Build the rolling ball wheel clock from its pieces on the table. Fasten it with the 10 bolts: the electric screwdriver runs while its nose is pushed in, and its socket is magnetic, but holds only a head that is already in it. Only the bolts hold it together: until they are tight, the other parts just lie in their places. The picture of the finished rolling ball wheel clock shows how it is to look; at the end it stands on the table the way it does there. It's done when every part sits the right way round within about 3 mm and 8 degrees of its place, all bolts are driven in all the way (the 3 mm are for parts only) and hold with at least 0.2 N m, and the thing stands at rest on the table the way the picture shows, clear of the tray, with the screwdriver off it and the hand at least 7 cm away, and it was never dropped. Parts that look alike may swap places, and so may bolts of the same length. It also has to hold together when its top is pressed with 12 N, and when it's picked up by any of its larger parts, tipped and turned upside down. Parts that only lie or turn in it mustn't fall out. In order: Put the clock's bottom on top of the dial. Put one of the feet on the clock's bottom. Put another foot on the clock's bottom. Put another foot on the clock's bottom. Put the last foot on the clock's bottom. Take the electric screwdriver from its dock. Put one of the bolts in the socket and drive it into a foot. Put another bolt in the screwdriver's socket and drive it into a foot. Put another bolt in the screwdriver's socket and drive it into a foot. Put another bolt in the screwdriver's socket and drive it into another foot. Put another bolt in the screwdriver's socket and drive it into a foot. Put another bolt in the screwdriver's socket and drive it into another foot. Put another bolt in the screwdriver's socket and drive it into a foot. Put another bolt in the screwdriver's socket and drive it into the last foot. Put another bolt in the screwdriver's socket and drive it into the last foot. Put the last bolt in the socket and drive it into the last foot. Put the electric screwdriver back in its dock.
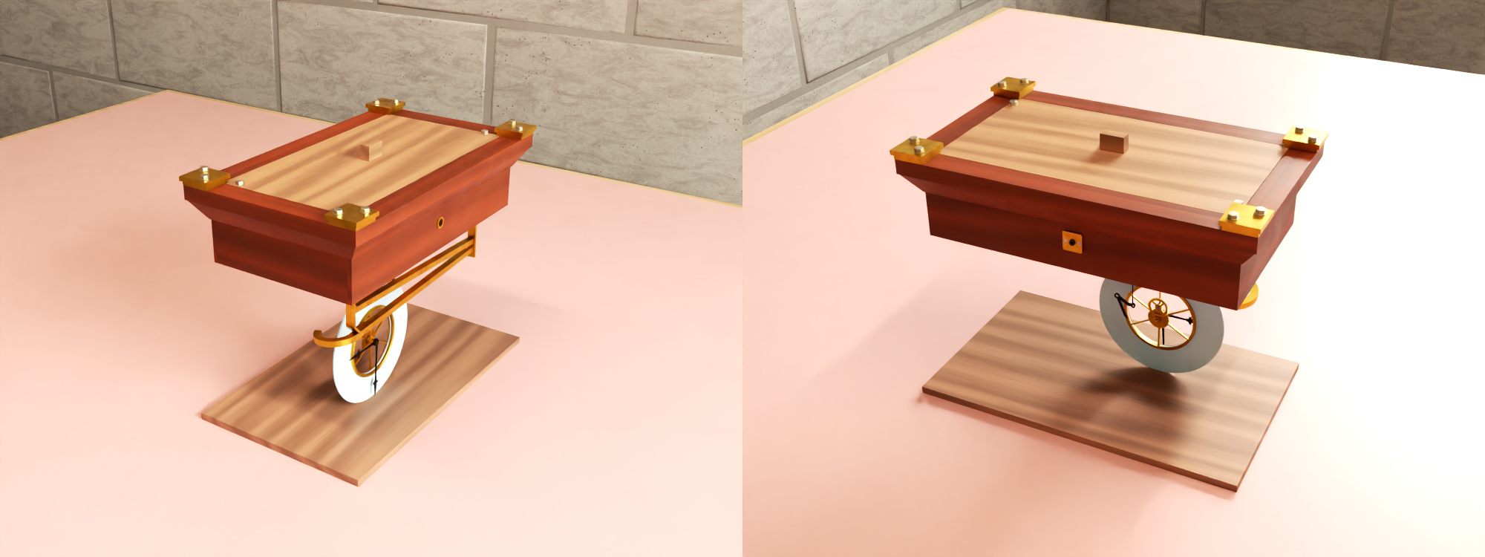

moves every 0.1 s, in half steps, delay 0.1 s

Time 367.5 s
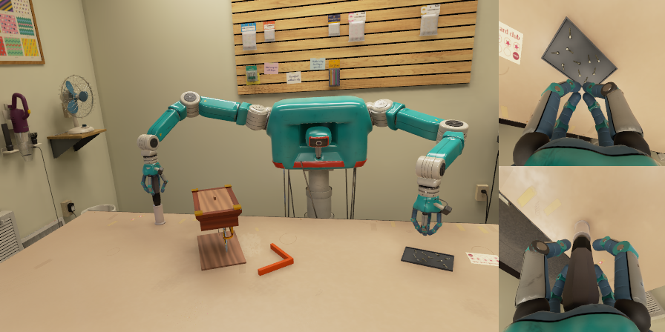C516 R389623614500600500401500510036t500474622i525500621m500524621r476500621e429538664 L634639512500600500442500419009t500511623i511500623m500489623r489500623e680572567

R501502503t500494502i509500503m500509503r492500503
R500498500t500490503i512500504m500512504r489500504
Rt500489503i513500504m500513504r488500504
R499498502t500496502i506500502m500506502r494500502
Rt500500501i501500500m500501500r499500500
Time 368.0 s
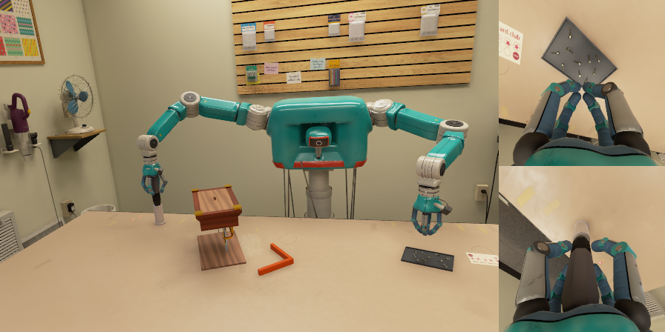C516 R388624614500600500401500510048t500469623i530500624m500531623r469500624e429538664 L634639512500600500442500419009t500511623i511500623m500489623r489500623e680572567

R501498503t500502500i498500500m500498500r502500500
Rr502500499
hold
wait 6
Rt500509500i490500500m500490500r508500500
Rt500513499i487500499m500487499r512500500
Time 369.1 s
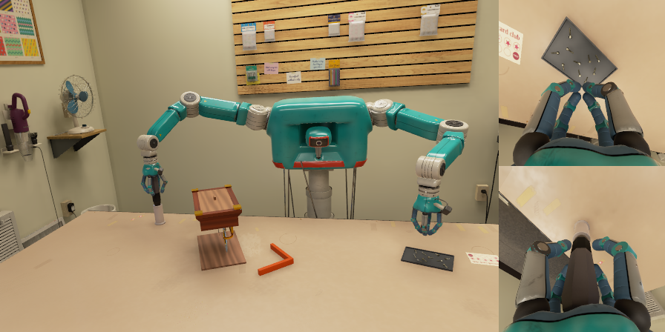C516 R389624614500600500401500510045t500471623i529500624m500529624r471500623e429538664 L635639512500600500442500419009t500511623i511500623m500489623r489500623e680572567

Rt500513499i486500499m500487499r512500500
Rt500506500i493500499m500493499r510500500
Rt500505498i493500497m500493497r507500497
Rt500515492i480500489m500479489r520500489
Rt500523486i469500479m500468479r531500479
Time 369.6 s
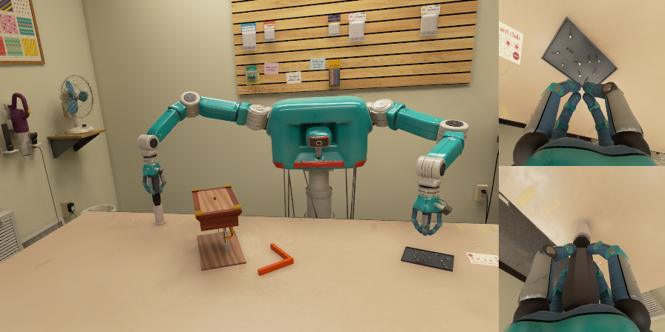C516 R389624614500600500401500510027t500480624i519500624m500520624r479500624e429538664 L635639512500600500442500419009t500511623i511500623m500489623r489500623e680572567

Rt500523486i469500479m500468479
Rt500524485i468500477m500467477r532500478
Rt500524484i467500476m500466476r533500477
R499496502
R500492500
R500482500
R501468503
R502452501i467500477
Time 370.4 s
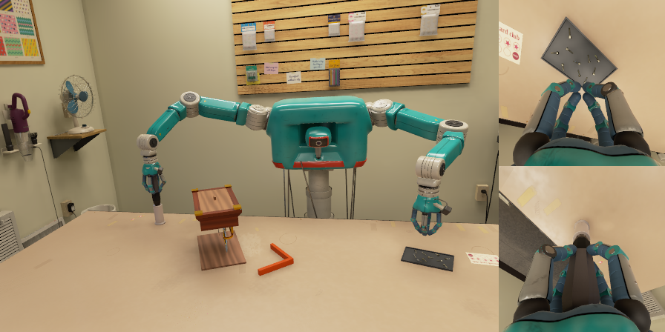C516 R389621614500600501401500510025t500481623i518500623m500519623r480500623e429537666 L634639512500600500442500419009t500511623i511500623m500489623r489500623e680572567

R501436498
R500426500
R502420501t500524485
R499424508
R492432514
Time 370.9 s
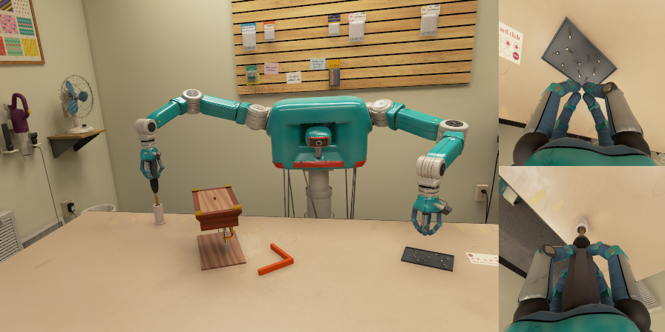C516 R388603614500600500401500510025t500481623i518500623m500519623r480500623e431534671 L634639512500600500442500419009t500511623i511500623m500489623r489500623e680572567

R486448516
R487466514
R491480511
hold
hold
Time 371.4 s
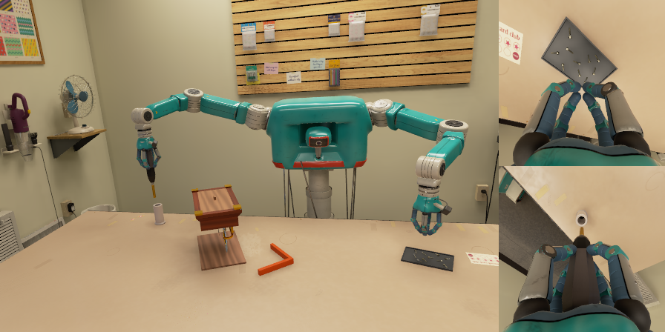C516 R386595617500600500401500510025t500481623i518500623m500519623r480500623e431534673 L634639512500600500442500419009t500511623i511500623m500489623r489500623e680572567

R501494503
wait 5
Rr533500476
hold
hold
hold
hold
Lt500503502i504500502m500497502r496500502
Lt500518506i522500506m500482506r476500507
Lt500536506i556500502m500460506r443500502
Lt500550501i574500488m500451502r426500488
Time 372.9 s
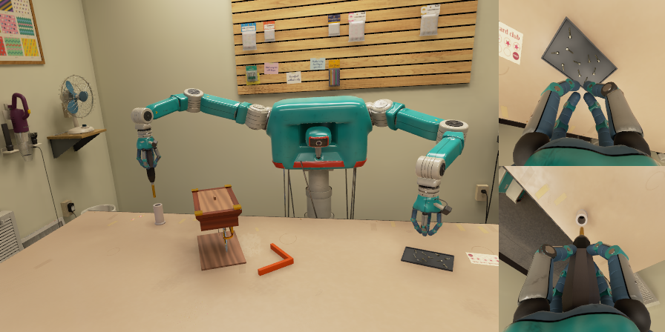C516 R386595617500600500401500510025t500481623i518500623m500519623r480500623e431534673 L634639512500600500442500419026t500520627i522500627m500481626r478500627e680572567

Lt500544496i563500482m500454496r438500482
Lt500529493i538500482m500469493
Lt500514495
Li507500495m500493497r494500495
Li505500496r496500496
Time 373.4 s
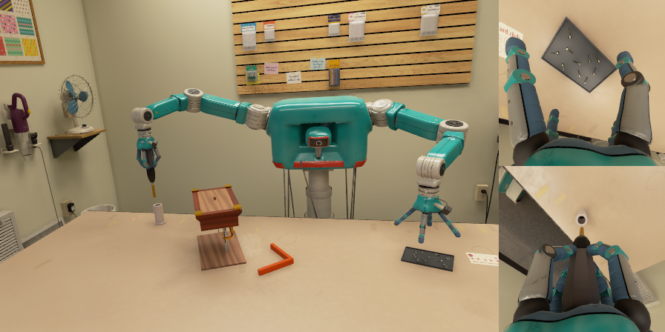C516 R386595617500600500401500510025t500481623i518500623m500519623r480500623e431534673 L634639512500600500442500419126t500572623i592500612m500429624r408500612e680572567

Lr497500497
hold
hold
hold
hold
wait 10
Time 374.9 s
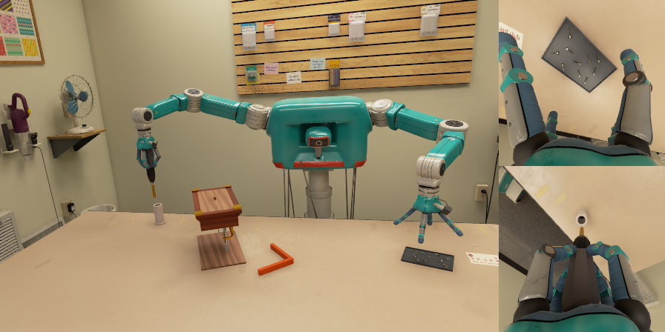C516 R386595617500600500401500510025t500481623i518500623m500519623r480500623e431534673 L634639512500600500442500419126t500573623i596500609m500428623r407500612e680572567

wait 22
Rm500466475
hold
hold
hold
hold
Rm500466476
hold
hold
hold
hold
hold
hold
hold
hold
hold
hold
hold
hold
hold
hold
hold
hold
hold
hold
hold
hold
hold
Rt500524486
Rr534499476
hold
hold
hold
Ri468499478
Ri468499478r534499476
Ri468499478r534499476
Ri468499478r534499476
Ri468499478r534499476
Ri468499478r534499476
Ri468499478r534499476
Ri468499478r534499476
Ri468499478r534499476
Ri468499478r534499476
Ri468499478r534499476
Ri468499478r534499476
Ri468499478r534499476
Ri468499478r534499476
Ri468499478r534499476
Ri468499478r534499476
Ri468499478r534499476
Ri468499478m501466476r534499476
Ri468499478m501466476r534499476
Ri468499478m501466476r534499476
Ri468499478m501466476r534499476
Ri468499478m501466476r534499476
Ri468499478m501466476r534499476
Ri468499478m501466476r534499476
Ri468499478m501466476r534499476
Ri468499478m501466476r534499476
Ri468499478m501466476r534499476
Ri468499478m501466476r534499476
Ri468499478m501466476r534499476
Ri468499478m501466476r534499476
Ri468499478m501466476r534499476
Ri468499478m501466476r534499476
Ri468499478m501466476r534499476
Ri468499478m501466476r534499475
Ri468499478m501466476r534499475
Ri468499478m501466476r534499475
Ri468499478m501466476r534499475
Ri468499478m501466476r534499475
Ri468499478m501466476r534499475
Ri468499478m501466476r534499475
Ri468499478m501466476r534499475
Ri468499478m501466476r534499475
Ri468499478m501466476r534499475
Ri468499478m501466476r534499475
Ri468499478m501466476r534499475
Ri468499478m501466476r534499475
Ri468499478m501466476r534499475
Ri468499478m501466476r534499475
Ri468499478m501466476r534499475
Ri468499478m501466475r534499475
Rt500524485i468499478m501466475r534499475
Ri468499478m501466476r534499475
Ri468499478m501466476r534499475
Ri468499478m501466475r534499475
Ri468499478m501466475r534499475
Ri468499478m501466475r534499475
Ri468499478m501466476r534499475
Ri468499478m501466476r534499475
Ri468499478m501466476r534499475
Ri468499478m501466475r534499475
Ri468499478m501466475r534499475
Ri468499478m501466476r534499475
Ri468499478m501466476r534499475
Ri468499478m501466476r534499475
Ri468499478m501466476r534499475
Ri468499478m501466476r534499475
Ri468499478m501466476r534499475
Ri468499478m501466476r534499475
Ri468498478m501466476r534499475
Ri468498478m501466476r534499475
Ri468498478m501466476r534499475
Ri468498478m501466476r534499475
Ri468498478m501466476r534499475
Ri468498478m501466476r534499475
Ri468498478m501466476r534499475
Ri468498478m501466476r534498475
Ri468498479m501466476r534498475
Ri468498479m501466476r534498475
Ri468498479m501466476r534498475
Ri468498478m501466476r534498475
Ri468498478m501466476r534498475
Ri468498478m501466476r534498475
Ri468498479m501466476r534498475
Ri468498479m501466476r534498475
Ri468498479m501466476r534498475
Ri468498478m501466476r534498475
Ri468498478m501466476r534498475
Ri468498479m501466476r534498475
Ri468498479m501466476r534498475
Ri468498479m501466476r534498475
Ri468498479m501466476r534498475
Ri468498479m501466476r534498475
Ri468498479m501466476r534498475
Ri468498479m501466476r534498475
Ri468498479m501466476r534498475
Ri468498479m501466476r534498475
Ri468498479m501466476r534498475
R503494499i468498479m501466476r534498475
R507500494i468498479m501466476r534498475
R511506490i468498479m501466476r534498475
R514514489i468498479m501466476r534498475
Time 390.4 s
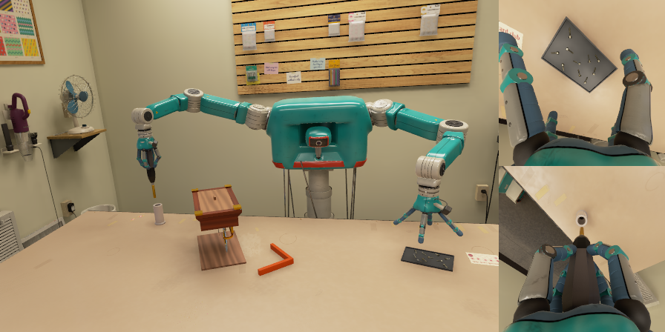C516 R387596616500600500401500510025t500481623i519500623m500519623r480500623e431534672 L634639512500600500442500419126t500573623i596500609m500428623r407500612e680572567

R512520488i468498479m501466476r534498475
R507520494i468498479m501466476r534498475
R503520499i468498479m502466476r534498475
R501520503i468498479m502466476r534498475
R501524503i468498479m502466476r534498475
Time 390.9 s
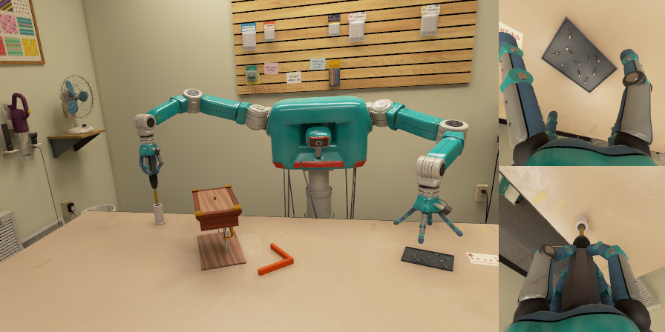C516 R388603614500600501401500510025t500481623i519500623m500519623r480500623e430534670 L634639512500600500442500419126t500573623i596500609m500428623r407500612e680572567

R501532503i468498479m502466476r534498475
R499540502i468498479m502466476r534498475
R501546503i468498479m502466476r534498475
R502544501i468498479m502466476r534498475
R503534503i468498479m502466476r534498475
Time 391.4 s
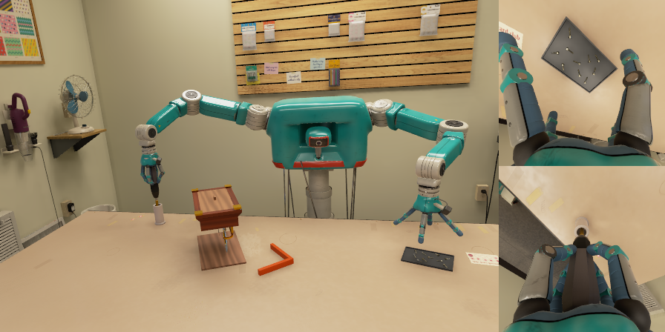C516 R388616614501600501401501510025t500481623i519500623m500519623r480500623e429536667 L634639512500600500442500419126t500573623i596500609m500428623r407500612e680572567

R503522503i468498479m502466476r534498475
R501508503i468498479m502466476r534498475
Ri468498479m502466476r534498475
Ri468498479m502466476r534498475
R502492501i468498479m502466476r534498475
